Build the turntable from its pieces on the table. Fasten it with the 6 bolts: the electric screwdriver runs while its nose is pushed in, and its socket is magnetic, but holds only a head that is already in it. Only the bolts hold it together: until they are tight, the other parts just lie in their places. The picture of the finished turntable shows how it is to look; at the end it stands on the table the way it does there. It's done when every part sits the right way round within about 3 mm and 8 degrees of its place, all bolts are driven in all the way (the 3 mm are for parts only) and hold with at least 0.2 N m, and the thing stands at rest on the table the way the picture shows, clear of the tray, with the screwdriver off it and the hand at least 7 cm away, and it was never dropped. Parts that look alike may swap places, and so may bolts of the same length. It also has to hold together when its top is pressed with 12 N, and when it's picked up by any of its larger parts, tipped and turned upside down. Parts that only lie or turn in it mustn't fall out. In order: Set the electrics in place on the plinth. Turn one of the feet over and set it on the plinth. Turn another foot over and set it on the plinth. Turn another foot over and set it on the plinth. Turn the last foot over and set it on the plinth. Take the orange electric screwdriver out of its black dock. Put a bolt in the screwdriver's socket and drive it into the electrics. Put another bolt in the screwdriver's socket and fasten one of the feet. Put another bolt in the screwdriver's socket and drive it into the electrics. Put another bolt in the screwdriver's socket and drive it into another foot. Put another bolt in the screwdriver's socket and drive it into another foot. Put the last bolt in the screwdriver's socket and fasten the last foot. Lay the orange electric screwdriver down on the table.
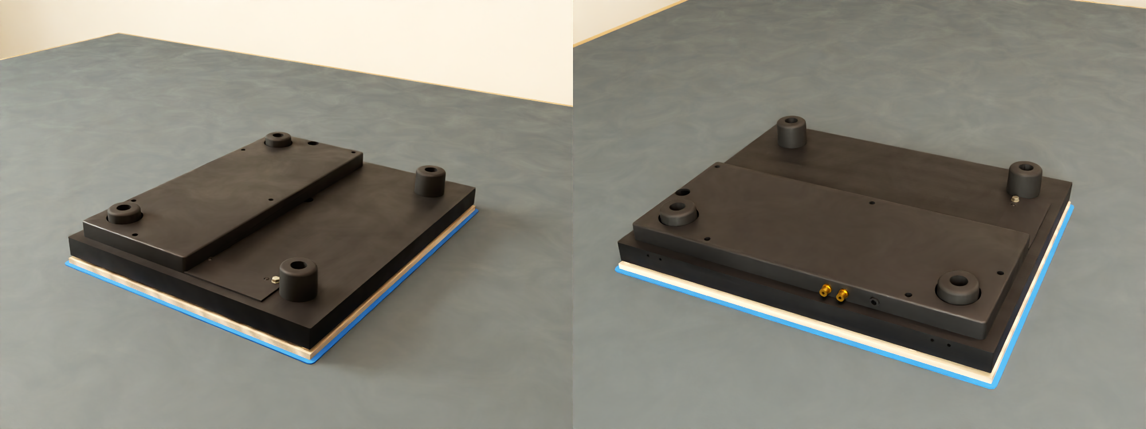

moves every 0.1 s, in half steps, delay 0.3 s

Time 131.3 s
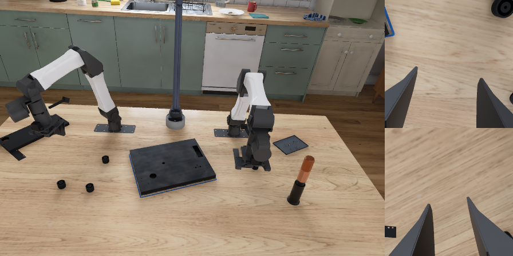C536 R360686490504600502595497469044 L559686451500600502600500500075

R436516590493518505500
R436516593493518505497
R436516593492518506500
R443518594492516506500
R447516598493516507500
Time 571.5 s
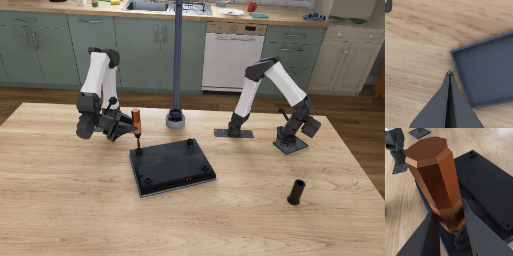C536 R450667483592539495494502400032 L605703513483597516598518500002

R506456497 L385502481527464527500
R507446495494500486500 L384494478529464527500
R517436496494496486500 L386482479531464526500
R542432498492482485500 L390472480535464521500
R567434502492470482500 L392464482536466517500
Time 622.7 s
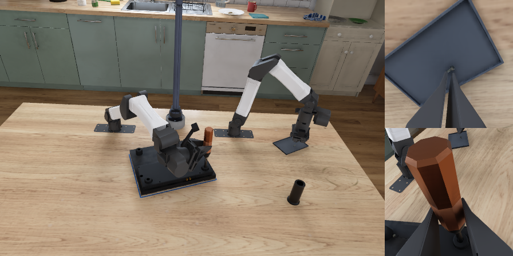C536 R523669462577539551555501417032 L632703516503600501594497466010

L498496496501538499504
L498504496501528499500
L499514499501520501500
L499518499
L500518497
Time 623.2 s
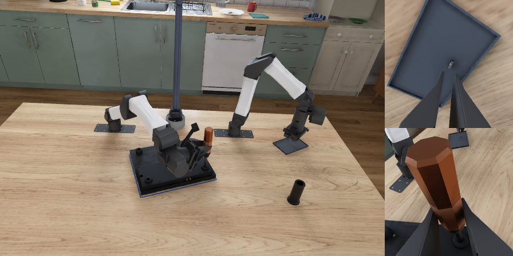C536 R523669462577539551555501417032 L632702515503600501574498433014

L500516500
L499516501
hold
hold
hold
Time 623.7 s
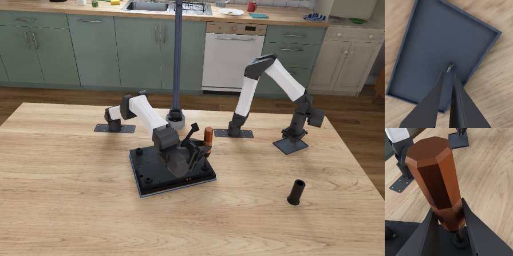C536 R523669462577539551555501417032 L632705515503600501570498429014

hold
hold
hold
hold
hold
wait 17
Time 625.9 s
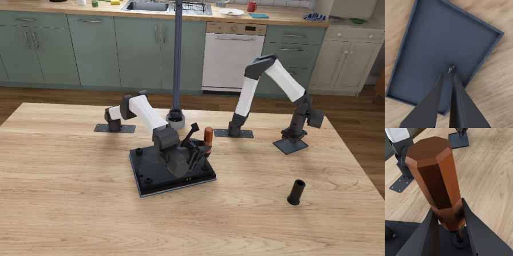C536 R523669462577539551555501417032 L632706515503600501570498429014

hold
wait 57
L501504499500494500500
L504506498500488500500
L504508498500486500500
L504508498499488499500
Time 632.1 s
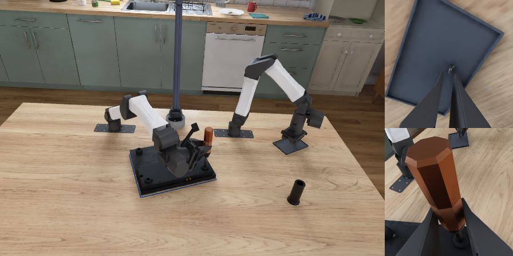C536 R523669462577539551555501417032 L632706515503600501570499429014

L501508499500492500500
L499508499
L499508501
L499508501
L499506499500500500500
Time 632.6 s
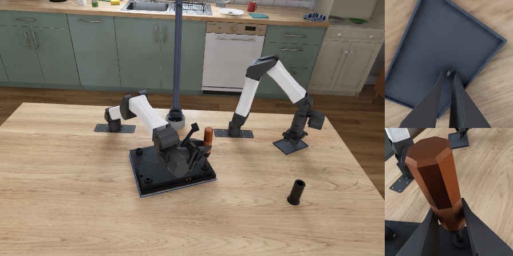C536 R523669462577539551555501417032 L632707514503600501576498435014

hold
hold
L497504500501500501487
hold
hold
L499502501
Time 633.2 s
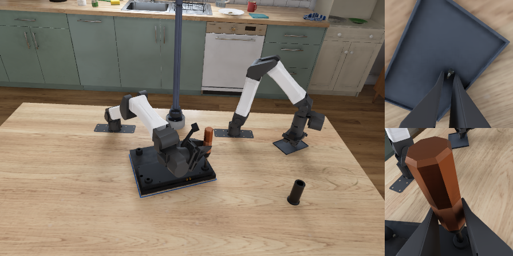C536 R523669462577539551555501417032 L632708515503600501577498436014

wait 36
R488614495496504537500 L499494501
R494568495497502524500 L500472500500500500500
R499526499498502511500 L487458493501496501500
R501502501500500503500 L455464483503484508500
R500478503503500494500 L420482478508472515500
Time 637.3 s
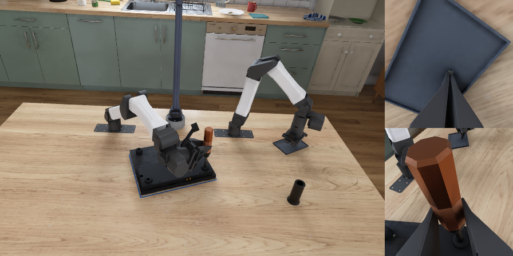C536 R523669462577539551555501416032 L632708515503600501577499436002

R500456503502498489500 L394498479514464521500
R499440507501498484500 L388502483519462520500
R500434508 L385502489524460522500
R499430510 L384500493528458520500
R496424504 L382498495529458519500
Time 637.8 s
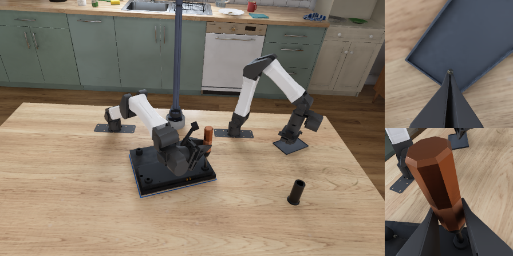C536 R523667462578537551555500416032 L618703511492599506586510450002

R498418509 L381496491532456519500
R499418510501500484500 L381494488533454520500
R499430510 L381494485533452520500
R495438506 L382490484535452521500
R493438507501498484500 L383486482536452520500
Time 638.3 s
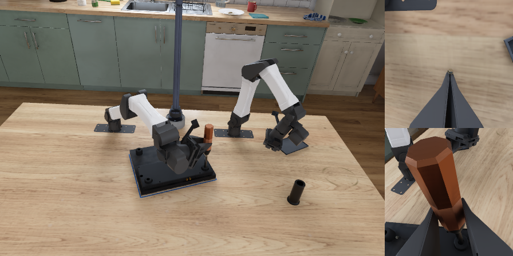C536 R523663461578537550555499416032 L589703508471593521594532488002

R488426516 L385482483542454520500
R483414530499496480500 L388476486545456517500
R480404560496492478500 L385472483547454516500
R475400580495488473500 L387470478547452514500
R470400595493486472500 L391470473549452515500
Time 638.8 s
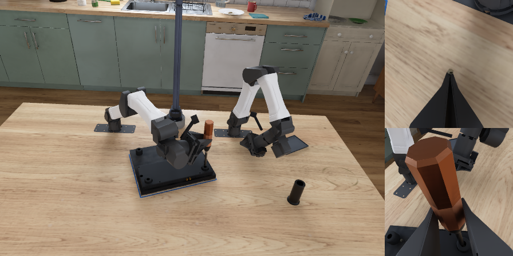C536 R522659462578537550553500415032 L560700503445578530582543538002

R467408598493486472500 L397470470550454516500
R466418593496488475500 L408470470549460518500
R469430580499488475500 L424472473545466517500
R472444566499488477500 L438474478539472514500
R477452555501490479500 L450476484533478511500
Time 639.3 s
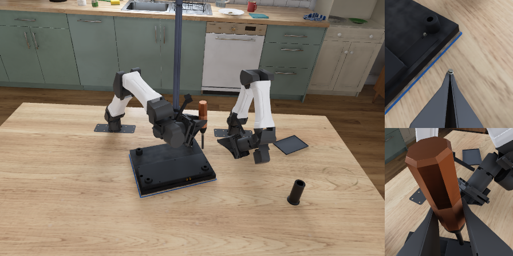C536 R517648479578535553558492419032 L532693497423556530551527581002

R481452545501492479500 L460478487526484510500
R483450539 L469480493517488508500
R487450532501492482500 L477484498
R490452529501490482500 L483488501
R491454524 L487492502
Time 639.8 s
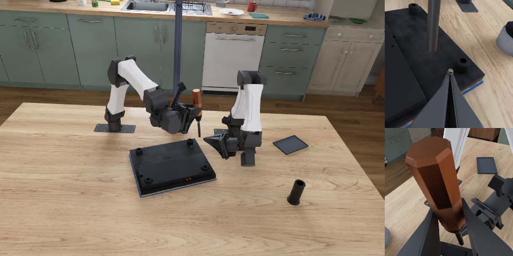C536 R512644492577531556562487422032 L517686492411537526529504596002

R491452522 L492494503
L494496503
hold
hold
L500498500499500501500
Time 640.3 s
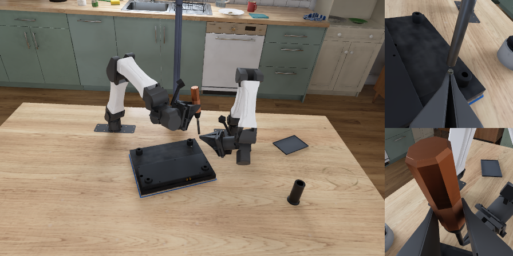C536 R511644496576531557563485424032 L513684492410535525526501596002

hold
hold
L497498500
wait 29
L499492499
R493456513505494483500 L497486497
L496484496
R493456510 L497486497
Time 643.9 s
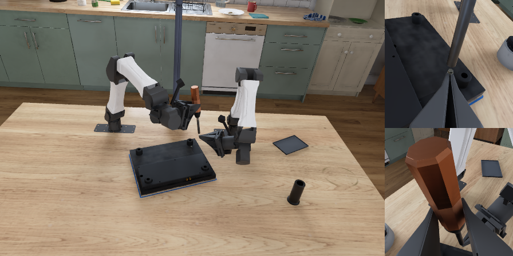C536 R511643496576531557563485424032 L513684492410535525527501596002

R496470507501496490500 L496482496500498506500
R500488506498498496500 L494474495503494508500
R500494500500500497500 L495472493505494510500
hold
hold
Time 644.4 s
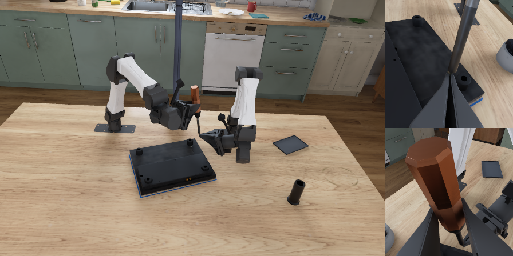C536 R510643496576531557564485424032 L513682491409535525527501596002

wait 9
L497474494
L498474496
L497474500503494511500
hold
L497476497
hold
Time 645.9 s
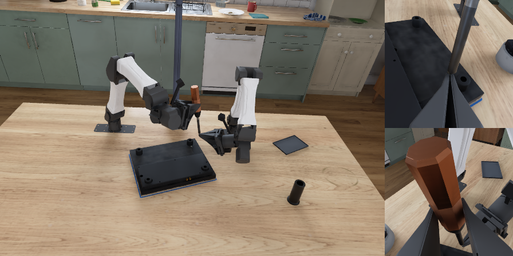C536 R510643496576531557563485424032 L513681491409535524526501596002

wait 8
L497476492
L497476489
hold
L497476489
hold
hold
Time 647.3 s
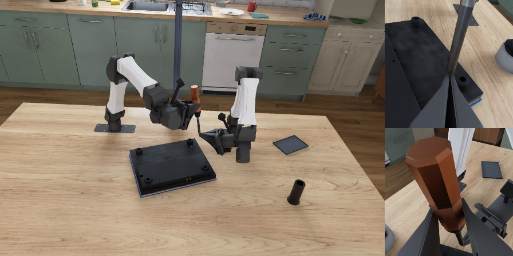C536 R510643496576531557563485424032 L513681492409534524526502596002

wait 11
R501506499497500500500 L495470487508492512500
R503524494495502506500 L495460485509490517500
R505544491493504513500 L494448480511484521500
R508562488491506522500 L489438479512482525500
R508568486491508524500 L492434476514480526500
R506566484
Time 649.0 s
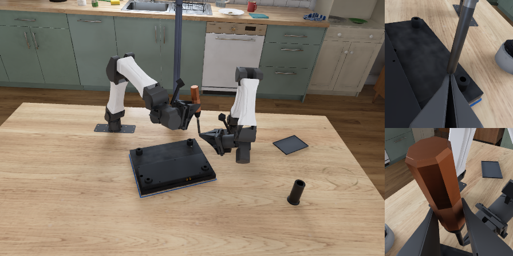C536 R510644496576531557563485424032 L513681491409533525527501596002

R504554487494506519500 L492442482509486522500
R504536490496504513500 L491454486508488518500
R506518497499502507500 L494464486506490514500
R503500497500502500500 L495472490505492510500
R500492500500500497500 L495476493503494508500
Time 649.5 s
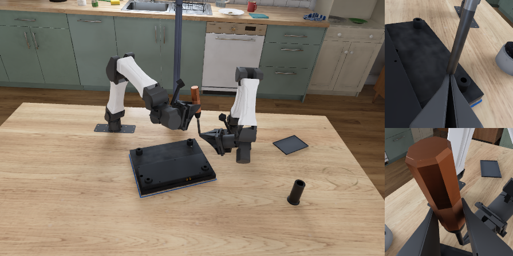C536 R510645496576532557563484424032 L513681491409533524526501597002

R500492503500498497500 L495478493
hold
hold
hold
hold
